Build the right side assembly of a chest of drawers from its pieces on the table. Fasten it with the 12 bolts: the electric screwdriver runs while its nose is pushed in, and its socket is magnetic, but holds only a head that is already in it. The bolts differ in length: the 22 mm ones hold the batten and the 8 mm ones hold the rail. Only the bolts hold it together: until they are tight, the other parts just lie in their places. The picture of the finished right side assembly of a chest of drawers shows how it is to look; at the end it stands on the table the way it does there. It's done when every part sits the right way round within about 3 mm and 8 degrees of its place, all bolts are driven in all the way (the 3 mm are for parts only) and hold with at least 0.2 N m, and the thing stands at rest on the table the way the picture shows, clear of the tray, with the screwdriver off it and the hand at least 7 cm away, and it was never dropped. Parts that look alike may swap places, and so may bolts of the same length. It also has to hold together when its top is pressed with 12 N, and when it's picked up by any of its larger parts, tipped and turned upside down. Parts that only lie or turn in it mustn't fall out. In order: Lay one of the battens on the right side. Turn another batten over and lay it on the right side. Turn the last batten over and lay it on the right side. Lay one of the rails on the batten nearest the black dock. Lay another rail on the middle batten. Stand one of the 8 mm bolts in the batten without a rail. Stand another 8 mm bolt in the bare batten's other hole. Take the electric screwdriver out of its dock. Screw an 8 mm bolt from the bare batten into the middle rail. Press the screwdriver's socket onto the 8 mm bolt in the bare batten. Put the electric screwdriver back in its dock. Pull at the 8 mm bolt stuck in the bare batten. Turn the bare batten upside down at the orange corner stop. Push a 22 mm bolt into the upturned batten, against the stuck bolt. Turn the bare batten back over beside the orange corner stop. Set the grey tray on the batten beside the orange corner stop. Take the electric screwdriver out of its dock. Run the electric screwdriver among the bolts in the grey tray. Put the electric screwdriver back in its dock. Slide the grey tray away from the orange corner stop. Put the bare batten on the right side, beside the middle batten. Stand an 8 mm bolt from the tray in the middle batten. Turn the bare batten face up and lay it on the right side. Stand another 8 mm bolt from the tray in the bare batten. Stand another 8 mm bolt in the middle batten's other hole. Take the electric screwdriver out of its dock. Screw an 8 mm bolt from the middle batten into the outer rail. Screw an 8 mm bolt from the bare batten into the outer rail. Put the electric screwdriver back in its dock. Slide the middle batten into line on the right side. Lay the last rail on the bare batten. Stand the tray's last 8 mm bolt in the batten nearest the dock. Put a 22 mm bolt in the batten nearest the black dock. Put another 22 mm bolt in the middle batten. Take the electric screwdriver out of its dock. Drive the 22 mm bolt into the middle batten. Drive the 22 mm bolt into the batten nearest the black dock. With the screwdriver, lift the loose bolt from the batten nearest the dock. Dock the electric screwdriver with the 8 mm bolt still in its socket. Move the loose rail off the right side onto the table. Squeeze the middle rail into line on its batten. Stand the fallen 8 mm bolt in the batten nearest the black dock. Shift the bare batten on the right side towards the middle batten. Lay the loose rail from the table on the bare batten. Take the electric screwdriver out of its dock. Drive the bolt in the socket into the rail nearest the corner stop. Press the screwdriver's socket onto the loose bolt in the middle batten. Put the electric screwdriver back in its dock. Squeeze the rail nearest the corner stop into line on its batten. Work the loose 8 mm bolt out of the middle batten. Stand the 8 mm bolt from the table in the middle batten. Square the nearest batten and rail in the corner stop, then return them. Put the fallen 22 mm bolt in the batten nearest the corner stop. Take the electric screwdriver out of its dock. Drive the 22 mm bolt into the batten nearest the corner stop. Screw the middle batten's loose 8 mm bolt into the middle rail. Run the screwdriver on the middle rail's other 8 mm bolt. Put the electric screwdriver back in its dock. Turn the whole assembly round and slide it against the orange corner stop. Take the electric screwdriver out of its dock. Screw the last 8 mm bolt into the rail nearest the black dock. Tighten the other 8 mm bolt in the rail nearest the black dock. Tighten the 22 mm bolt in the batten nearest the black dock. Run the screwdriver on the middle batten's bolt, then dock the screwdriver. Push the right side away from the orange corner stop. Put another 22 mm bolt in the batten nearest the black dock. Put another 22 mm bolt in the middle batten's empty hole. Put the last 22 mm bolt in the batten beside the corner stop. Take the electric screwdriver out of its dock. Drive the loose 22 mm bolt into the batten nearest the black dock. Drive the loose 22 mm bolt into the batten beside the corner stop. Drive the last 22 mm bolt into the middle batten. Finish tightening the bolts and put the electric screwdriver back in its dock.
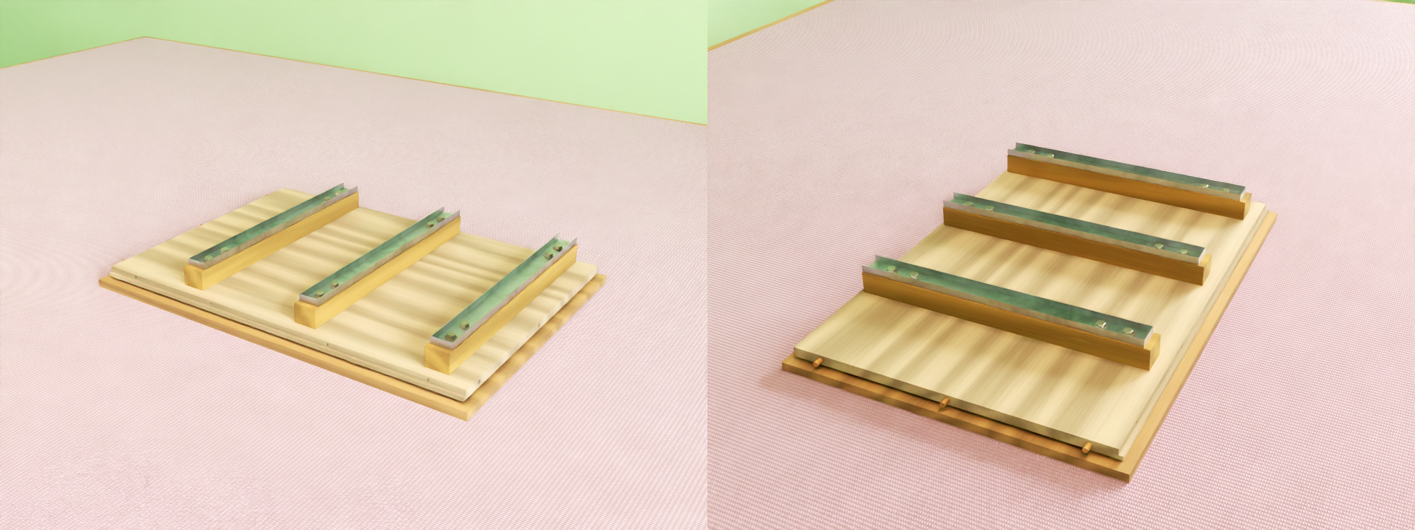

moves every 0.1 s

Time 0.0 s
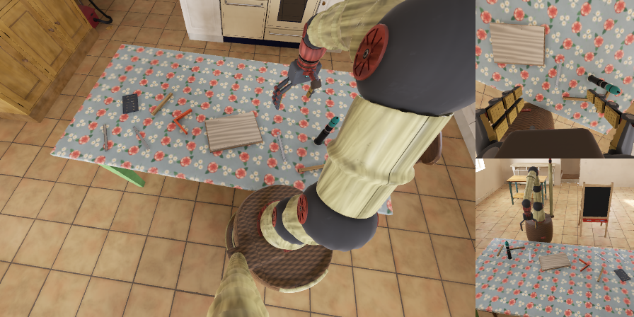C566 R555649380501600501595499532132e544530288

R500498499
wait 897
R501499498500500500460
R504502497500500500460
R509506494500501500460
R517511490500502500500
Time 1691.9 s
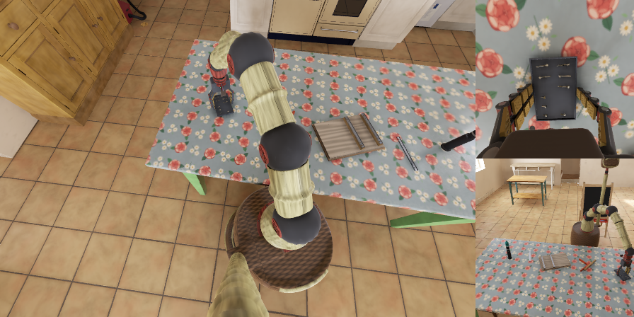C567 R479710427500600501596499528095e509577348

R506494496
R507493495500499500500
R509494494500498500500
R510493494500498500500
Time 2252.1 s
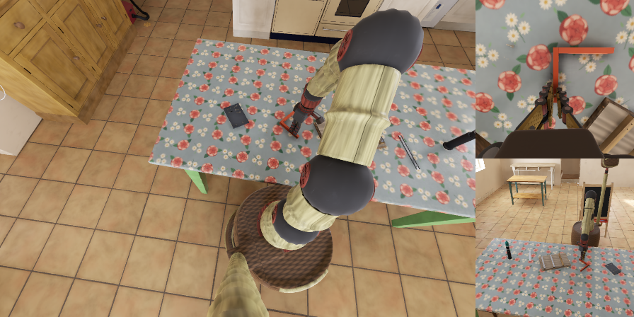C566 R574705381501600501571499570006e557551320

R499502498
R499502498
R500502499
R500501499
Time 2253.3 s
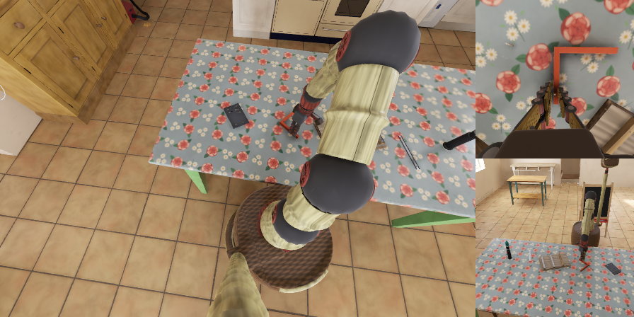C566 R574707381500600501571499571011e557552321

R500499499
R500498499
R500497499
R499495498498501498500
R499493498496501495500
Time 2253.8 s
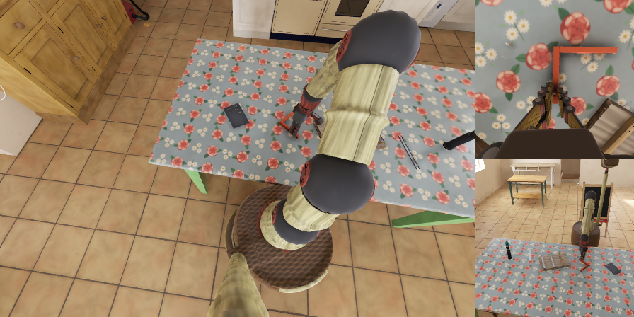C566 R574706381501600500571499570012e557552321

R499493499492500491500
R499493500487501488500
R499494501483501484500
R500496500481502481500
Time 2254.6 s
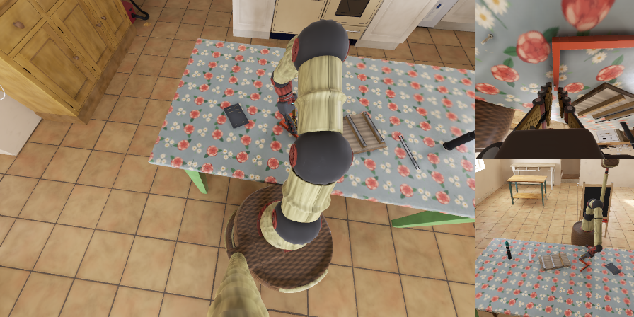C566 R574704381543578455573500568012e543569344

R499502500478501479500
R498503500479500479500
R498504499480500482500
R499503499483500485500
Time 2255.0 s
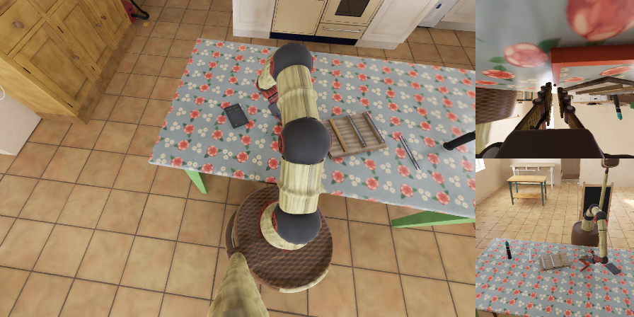C567 R573705381560546435574499568012e536592359

R500502498487500488500
R500501498492499491500
R500500498495499495500
hold
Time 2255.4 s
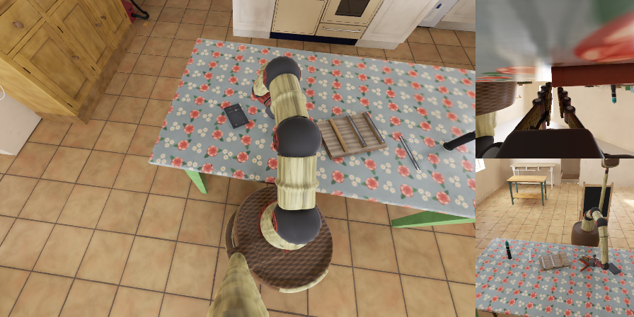C567 R574707381565529430573499568012e534604363

hold
hold
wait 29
R499499499
R499501500
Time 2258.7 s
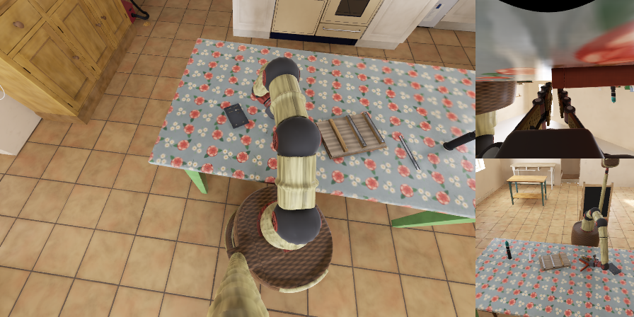C567 R574707381565528430573499568012e533605364

R499502500
R500502500
hold
R500499499
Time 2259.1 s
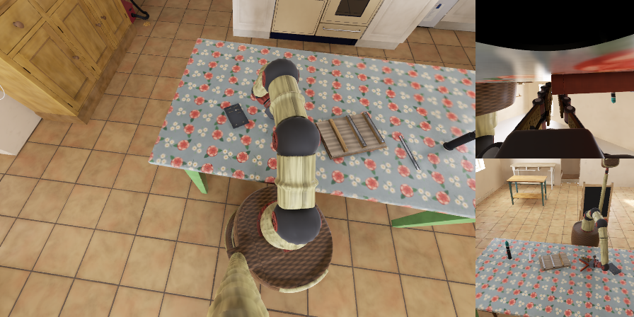C567 R573708381565528430573499568012e533606364

hold
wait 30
R500499499500500500494
hold
hold
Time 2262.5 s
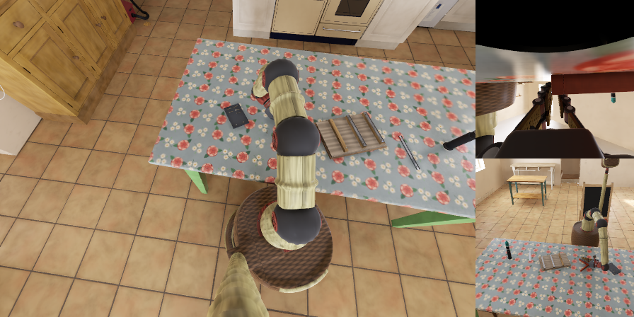C567 R574708381566528430573499568012e533606364

hold
hold
hold
hold
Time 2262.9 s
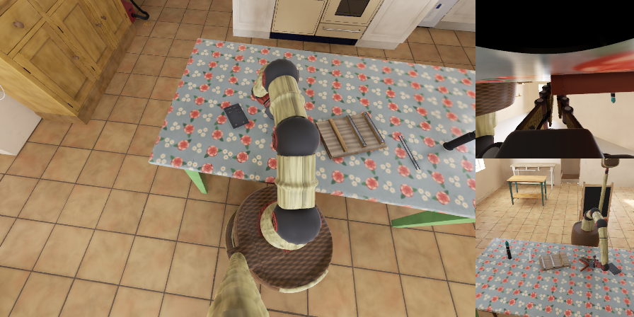C567 R574708381566528430573499568006e533606364

hold
R500499498501501500497
hold
hold
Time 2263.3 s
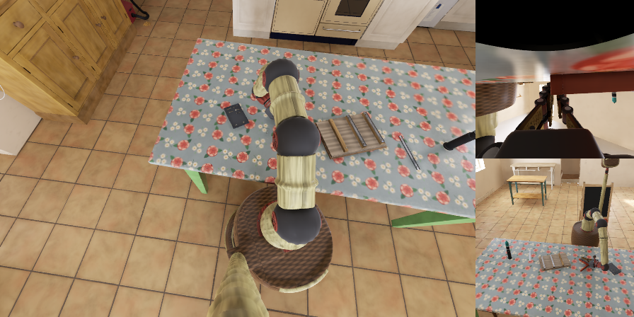C567 R574708381565528430574499568006e534606364

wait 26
R500498499
R499497499
R499494499
R500488499
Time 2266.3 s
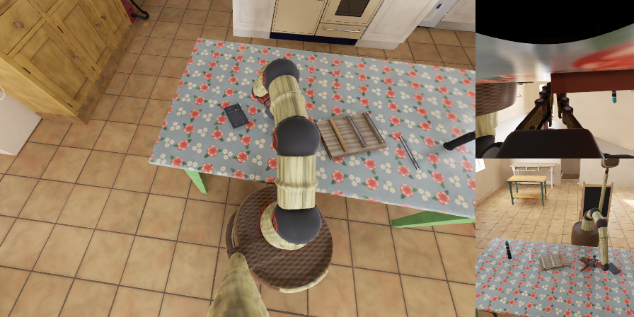C567 R573708381565528430574499568006e533606364

R500482499
R500477499
R501475499500500501500
R507476500503500503500
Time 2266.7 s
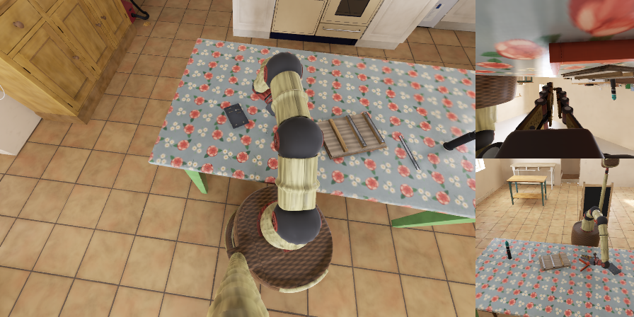C567 R574699381565529430574499568006e534599362

R514478502507500506500
R522482506512500511500
R530487509517500515500
R539492511521500519500
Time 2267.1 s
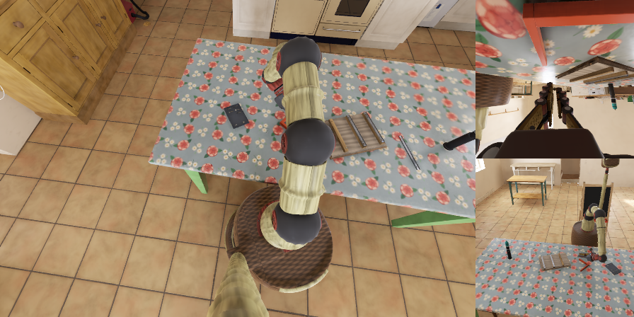C567 R583692384559549436573499568006e542582354

R545496511523500521500
R547499511525500522500
R547500511525500523500
R547500512525500523500
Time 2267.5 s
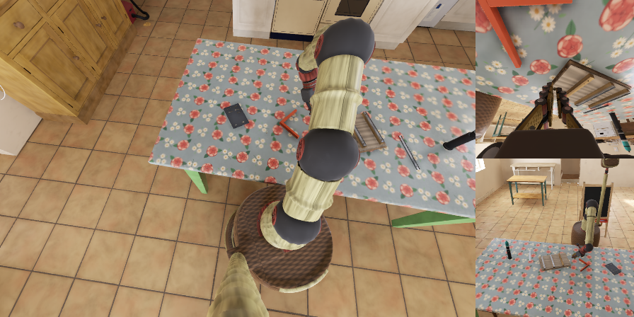C566 R599692389541580456574499567006e559565340

R547500512525500522500
R543501511524500520500
R539503509522500518500
R530507507517500514500
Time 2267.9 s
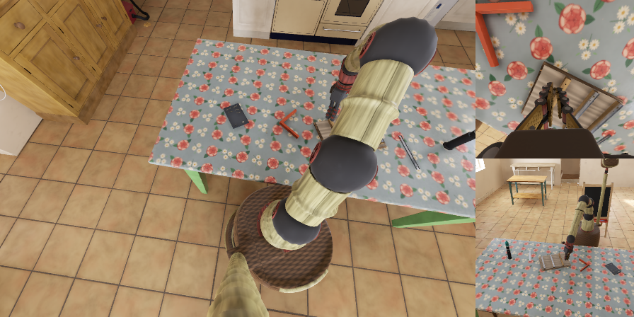C566 R620693395509599490574500567006e576559329

R522511504512500510500
R511513503507500505500
R504513501503500502500
R500509500
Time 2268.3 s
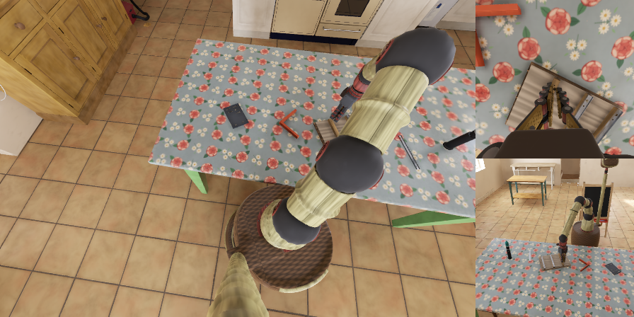C566 R627698397500600502574499567006e583563328

R499506498
R499503498
hold
R499499499
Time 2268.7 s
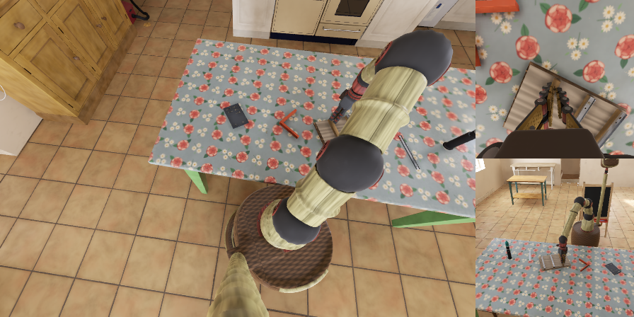C566 R627701397500600502574499567006e584564328

hold
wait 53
R500499499
R500500499
R500501498
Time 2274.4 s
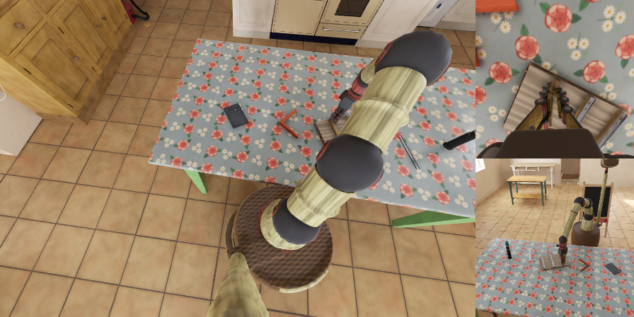C566 R627702397500600502574499567006e584564328

R500502498
R499501498
R499501499
R499500499
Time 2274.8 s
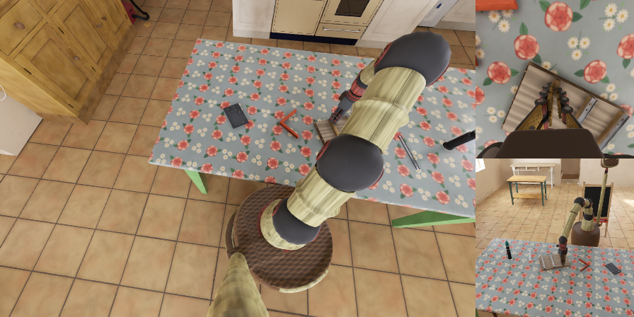C566 R627703397500600502574499567006e584565329

R499500499
R499500499
R499500500
R499500499
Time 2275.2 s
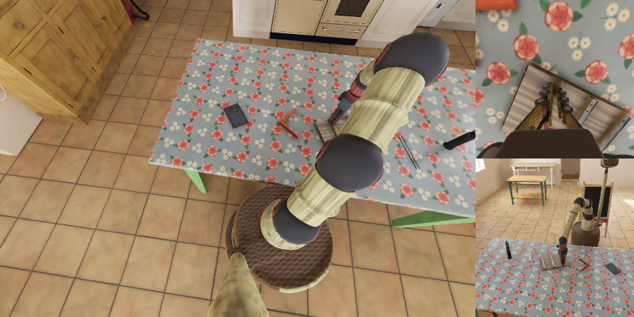C566 R627704397500600502574499567006e584565329

hold
R500499499
hold
hold
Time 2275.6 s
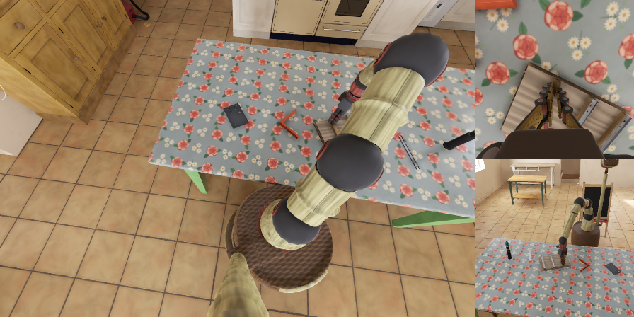C566 R627704397500600502574499567006e584565329

hold
hold
R499498499
hold
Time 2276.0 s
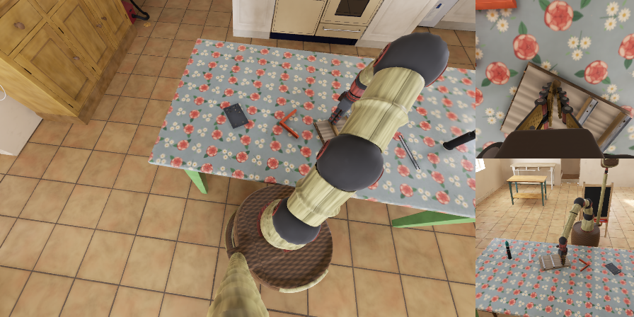C566 R627704397500600502574499567006e584565329

hold
hold
hold
hold
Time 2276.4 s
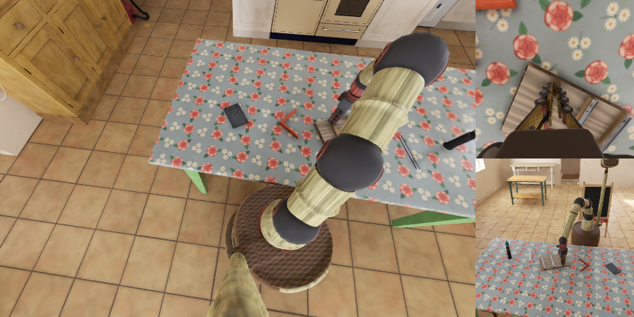C566 R627704397500600502574499567006e584565329

hold
hold
hold
hold
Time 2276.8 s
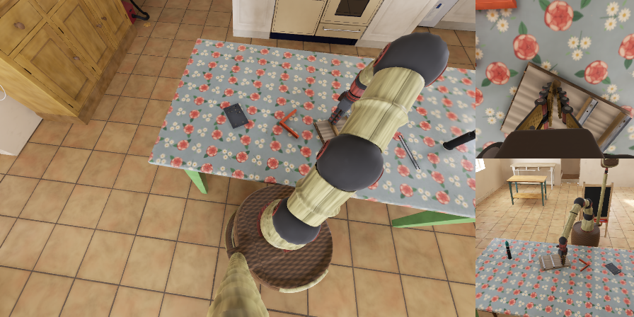C566 R627704397500600502574499567006e584565329

hold
hold
hold
hold
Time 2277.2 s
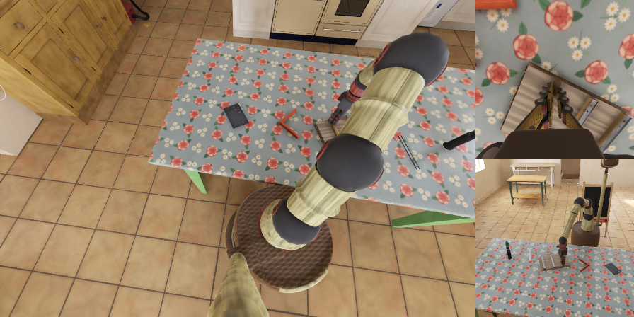C566 R627704397500600502574499567006e584565329

hold
hold
hold
hold
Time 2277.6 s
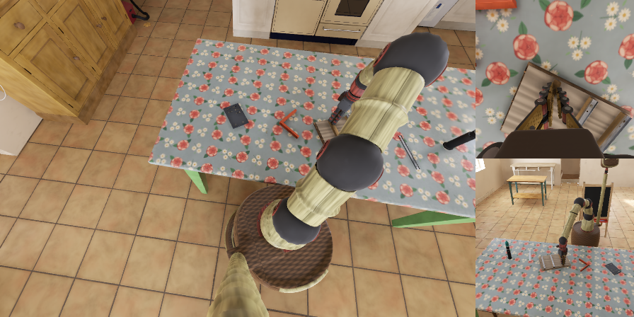C566 R627704397500600502574499567006e584565329

R499498499501500500505
hold
hold
hold
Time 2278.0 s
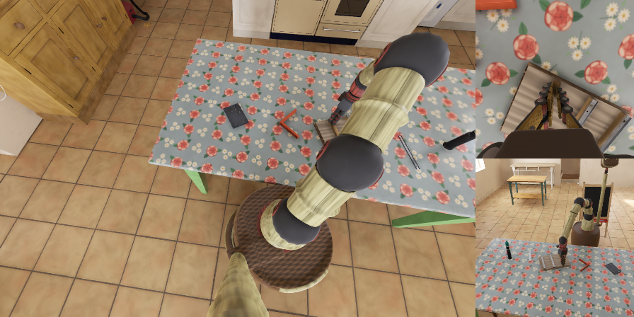C566 R627704397500600502574499567006e584565329

hold
hold
hold
hold
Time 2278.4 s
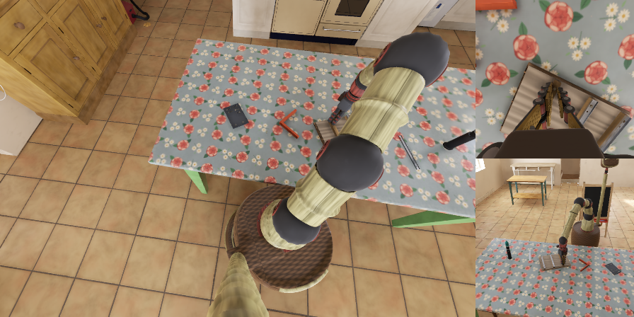C566 R627704397500600503574499567011e584565329

hold
hold
hold
hold
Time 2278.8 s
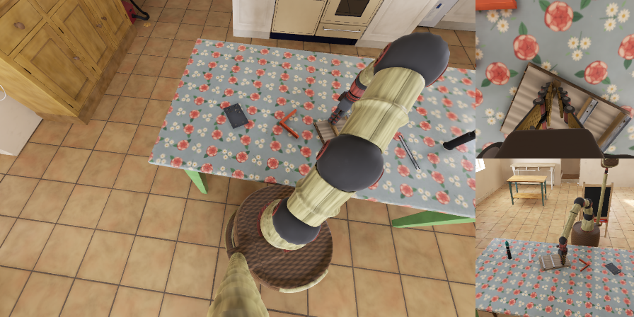C566 R627704397500600503574499567011e584565329

hold
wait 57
R500497499
R499494499
R497491499
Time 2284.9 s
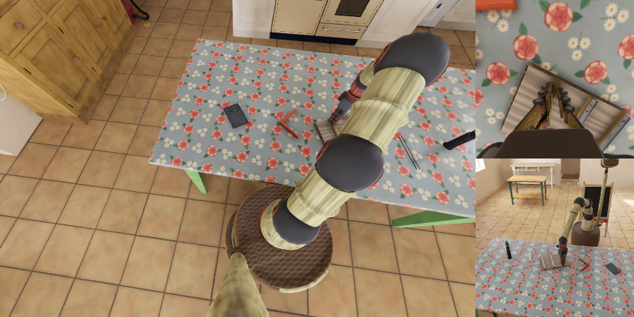C566 R627703397500600503574499567011e584565329

R492489499500503500500
R485488499500506500500
R475488499500511500500
R465489500500515500500
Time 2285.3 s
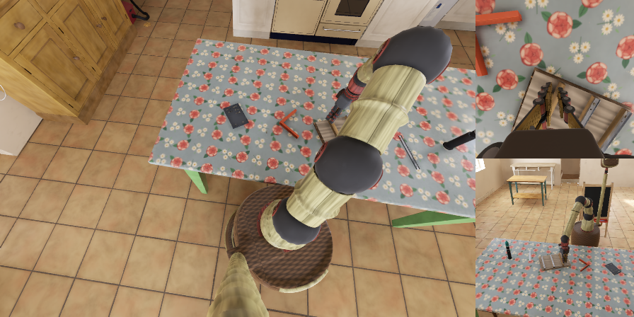C566 R621699397500600503580498560011e580561327

R455492499499519500500
R449495499499522500500
R446498499500523500500
R445498500500523501500
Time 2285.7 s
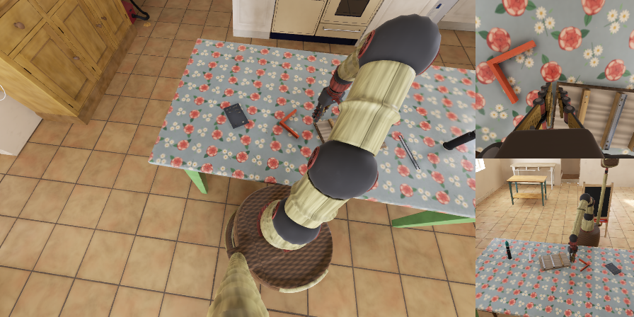C566 R601698397501600502594498533011e569556326

R446498500500523501500
R448497501500523501500
R448497502500523501500
R447497502500524501500
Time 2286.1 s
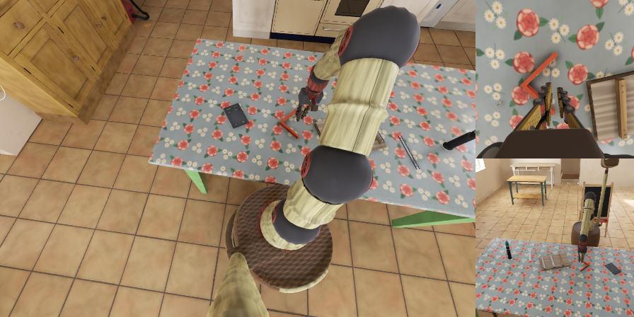C566 R578697398502600502600498499011e558553325

R446498501500524501500
R447499501500523501500
R447499501500523501500
R447500501500523501500
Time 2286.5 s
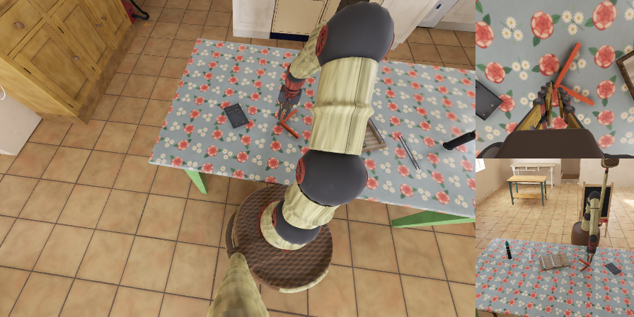C566 R556697398502600502594499465011e547552325

R447499502500523501500
R446498501500523502500
R446498500500523502500
R447499499500523501500
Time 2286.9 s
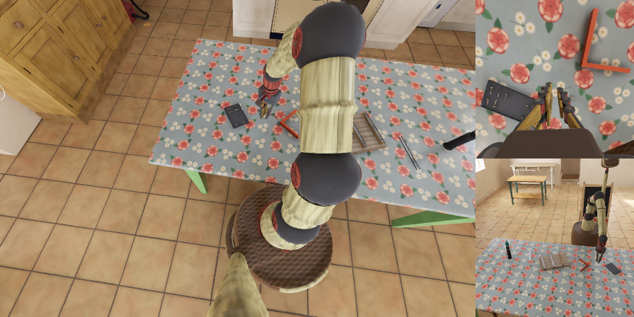C566 R533697399501600501576500436011e537552326

R448501500500523501500
R452502500500521501500
R460504500500517502500
R470508500500513502500
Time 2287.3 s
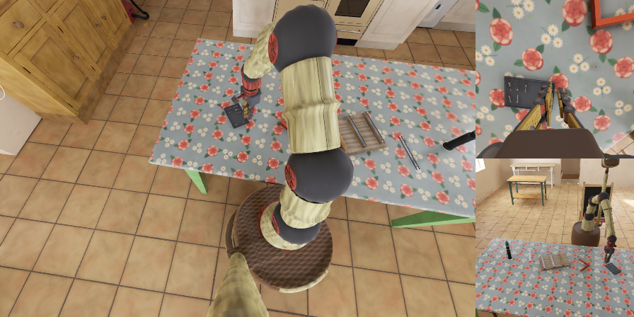C566 R513699399501600501554500416011e528554327

R482511500500509501500
R491512499500505501500
R498510498
R501507499
